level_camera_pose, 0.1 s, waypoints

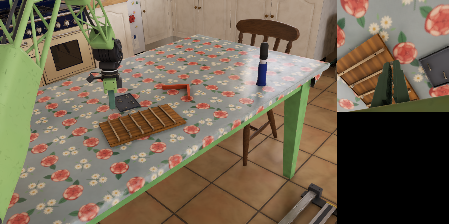R -272 582 1062, -7 99 -11, -15 10 98, 6. Base. Camera 633, -4 50 87, 100 7 0
R432645515493599489485510598006 B500500500

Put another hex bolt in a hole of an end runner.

R431645508471594483488514598000
